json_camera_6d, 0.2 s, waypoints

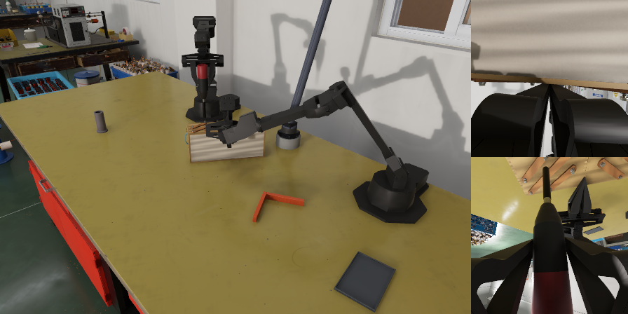R -115 -260 1196, 4 95 -30, 100 -2 5, 36. L -32 -109 1239, -7 -21 98, -100 4 -6, 0. Camera 664, 1 -86 -50
{"right": {"position": [-0.115, -0.260, 1.196], "rotation": [-0.040, 0.303, 0.952, 0.999, -0.022, 0.049], "gripper": 0.036}, "left": {"position": [-0.032, -0.109, 1.239], "rotation": [0.022, 0.978, 0.207, -0.997, 0.035, -0.062], "gripper": 0.000}}

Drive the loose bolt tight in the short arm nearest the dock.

{"right": {"position": [-0.113, -0.258, 1.202], "rotation": [-0.041, 0.300, 0.953, 0.998, -0.023, 0.050], "gripper": 0.026}, "left": {"position": [-0.032, -0.109, 1.239], "rotation": [0.022, 0.978, 0.207, -0.997, 0.035, -0.062], "gripper": 0.000}}
